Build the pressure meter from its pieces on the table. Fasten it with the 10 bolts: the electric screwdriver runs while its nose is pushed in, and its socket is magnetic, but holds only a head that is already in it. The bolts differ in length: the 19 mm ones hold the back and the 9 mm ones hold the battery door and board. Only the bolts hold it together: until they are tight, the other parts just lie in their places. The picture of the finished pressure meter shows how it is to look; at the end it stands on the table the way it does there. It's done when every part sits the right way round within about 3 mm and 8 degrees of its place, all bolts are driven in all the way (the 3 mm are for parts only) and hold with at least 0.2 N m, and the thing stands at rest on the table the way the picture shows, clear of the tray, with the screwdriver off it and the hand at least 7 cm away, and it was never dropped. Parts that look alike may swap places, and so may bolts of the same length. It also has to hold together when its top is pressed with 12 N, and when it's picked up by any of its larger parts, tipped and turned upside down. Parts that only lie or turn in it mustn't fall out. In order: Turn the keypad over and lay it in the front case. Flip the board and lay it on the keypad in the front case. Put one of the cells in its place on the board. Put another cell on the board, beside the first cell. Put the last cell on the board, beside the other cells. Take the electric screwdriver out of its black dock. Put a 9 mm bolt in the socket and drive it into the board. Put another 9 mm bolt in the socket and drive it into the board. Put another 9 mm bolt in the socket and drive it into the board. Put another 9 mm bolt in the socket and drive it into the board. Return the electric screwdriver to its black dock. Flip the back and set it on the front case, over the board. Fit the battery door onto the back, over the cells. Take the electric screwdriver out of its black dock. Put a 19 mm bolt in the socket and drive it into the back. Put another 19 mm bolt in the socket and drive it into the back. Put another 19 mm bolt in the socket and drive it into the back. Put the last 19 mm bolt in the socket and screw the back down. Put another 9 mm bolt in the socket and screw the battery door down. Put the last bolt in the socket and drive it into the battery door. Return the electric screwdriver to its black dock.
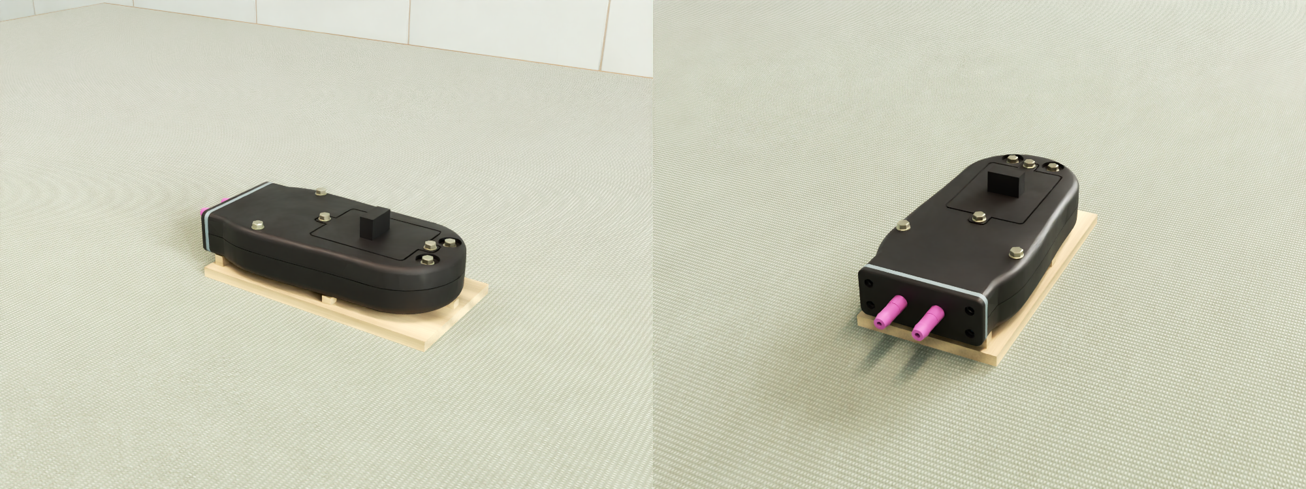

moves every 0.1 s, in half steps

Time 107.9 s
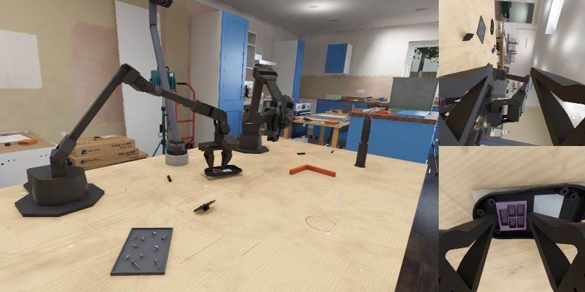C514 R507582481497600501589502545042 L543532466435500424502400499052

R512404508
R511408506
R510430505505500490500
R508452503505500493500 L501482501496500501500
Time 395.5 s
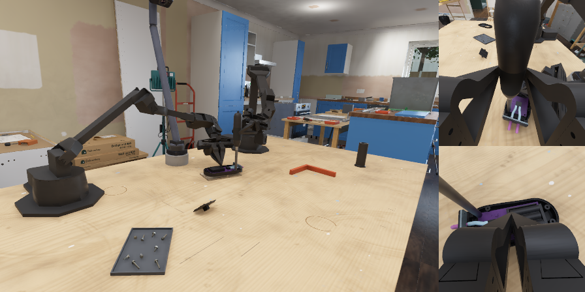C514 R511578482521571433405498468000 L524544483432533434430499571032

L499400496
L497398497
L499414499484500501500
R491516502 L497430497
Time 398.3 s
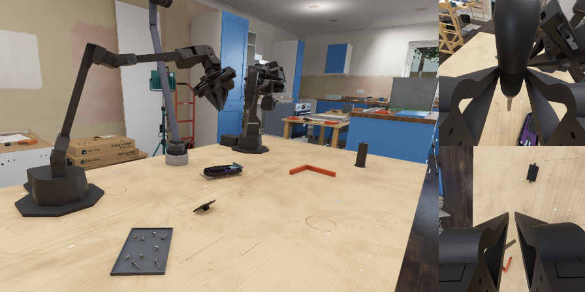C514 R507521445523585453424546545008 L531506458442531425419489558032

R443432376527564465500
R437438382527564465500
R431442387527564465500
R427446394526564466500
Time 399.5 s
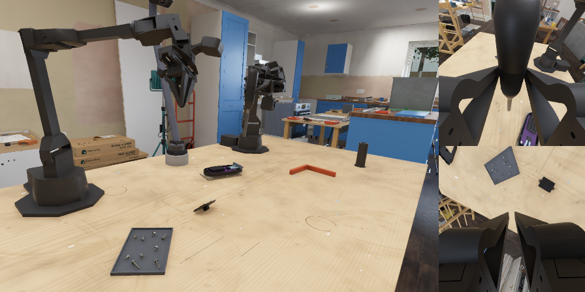C514 R484516401513592463534530589008 L531506458442531425419489558032

R495552410521590481500
R497558409521592484500
R492558408519592483500
R487554407518594484500
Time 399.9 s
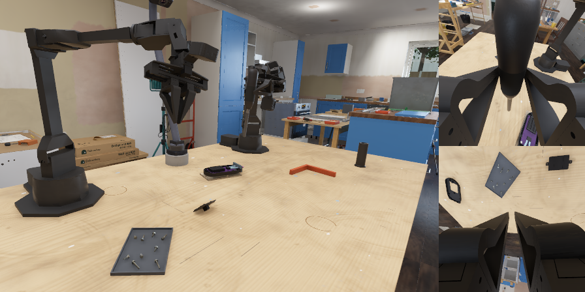C514 R483525387504595470576517563008 L531506458442531425419489558032

R481554407517596483500
R476556407515596484500
R471556408515594484500
R471560411514590485500
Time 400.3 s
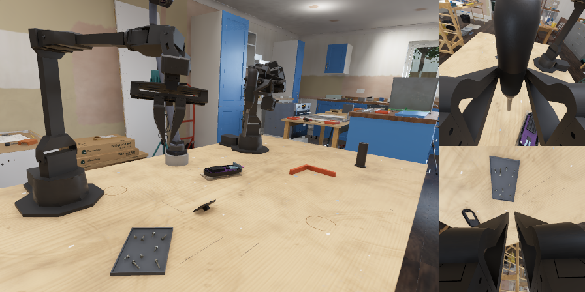C514 R480532375499597476597507524008 L531506458442531425419489558032

R475570421511580488500
R481584434508566491500
R489602451505546493500
R493616468503530495500
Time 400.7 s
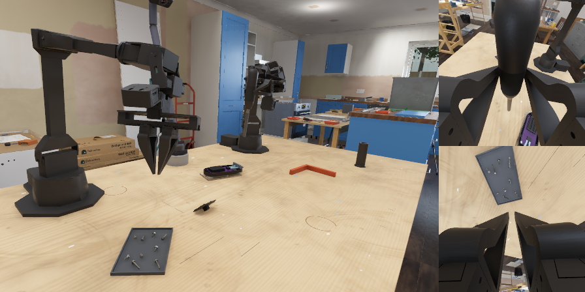C514 R477547363496598482599501483008 L531506458442531425419489558032

R495628483501516499500
R493630493
R492626500500504500500
R489614502
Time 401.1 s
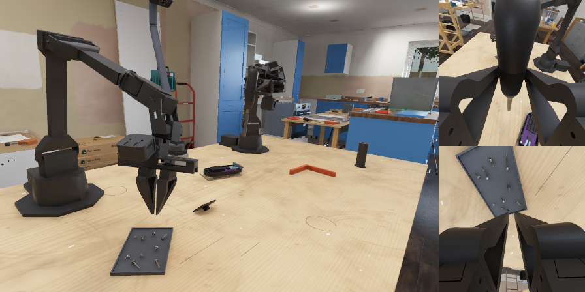C514 R476567362496598483598501478008 L531506458442531425419489558032

R490596504
R491576502
R496554501
R499532499
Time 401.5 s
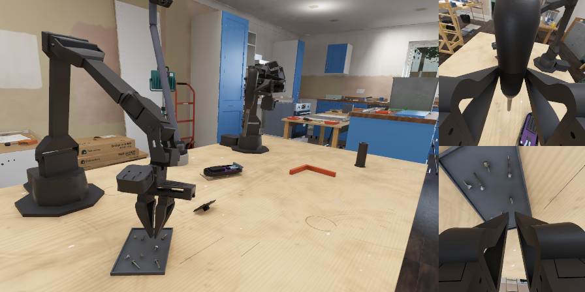C514 R475578363496598483598500478008 L531506458442531425419489558032

R503508497497500497500
R506492497496500496500
R506488497
hold
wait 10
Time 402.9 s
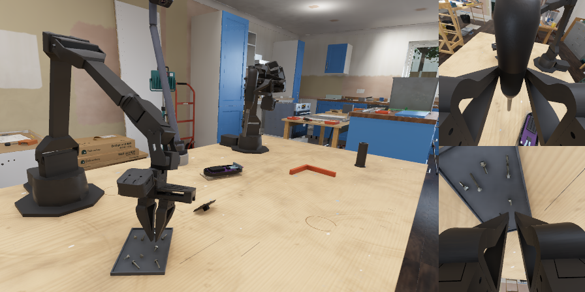C514 R475579363496598483598500478008 L531506458442531425419489558032

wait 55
R504490499
R503500500499496499500
R503508503500494500500
R503516506500488500500
R501522507500486500500
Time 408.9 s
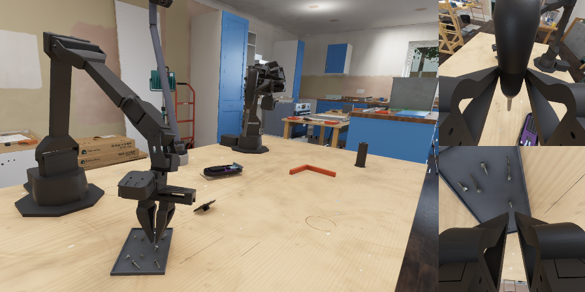C514 R476581363497598483598500481008 L531505458442531425419489558032

R503526506500484500500
R501526504500486500500
R501522504
R500518503
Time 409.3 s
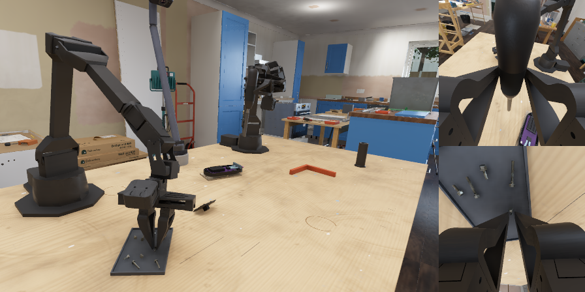C514 R476585364497598483599500487008 L531505458442531425419489558032

R501512501
hold
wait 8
R504492499497498497500
R509480498497500494492
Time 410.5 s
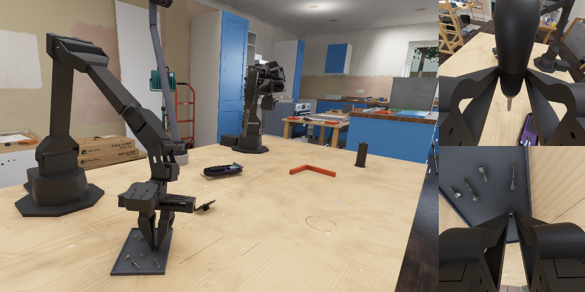C514 R476586364498598483599500488008 L531505458442531425419489558032

R510476496496500493500
R510474496
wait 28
R509474495
R512466495496500493500
R514456495495500491500
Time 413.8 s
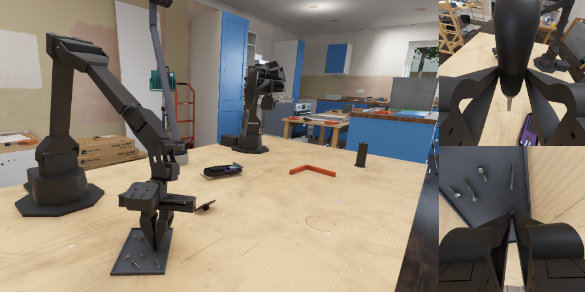C514 R476586364498598483599500487002 L531505458442531425419489558032

R516438497495498491500
R516422499495494491500
R515408508493482495500
R510404520493468501500
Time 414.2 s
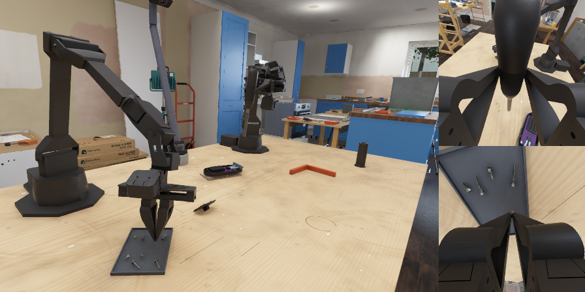C514 R476579365498598482600501492002 L531505458442531425419489558032

R502414538490448509500
R494428553489432515500
R487442563486418520500
R479454570487410525500
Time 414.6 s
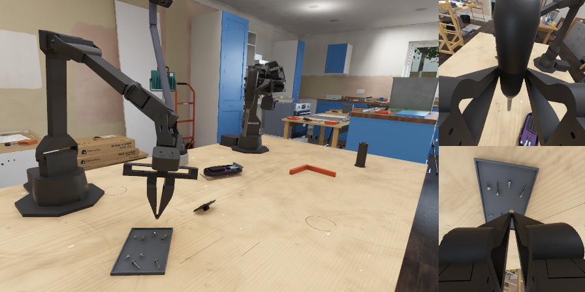C514 R475572372495597478597510522002 L531505458442531425419489558032

R476460569487406528500
R476460567487406528500
R474462561486406529500
R473462557486408529500
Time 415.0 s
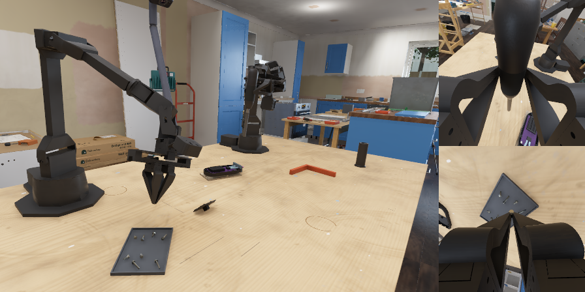C514 R471569383491594468565530570002 L531505458442531425419489558032

R472464552484408530500
R472464549484410530500
R472464547483410532500
R472464544484410533500
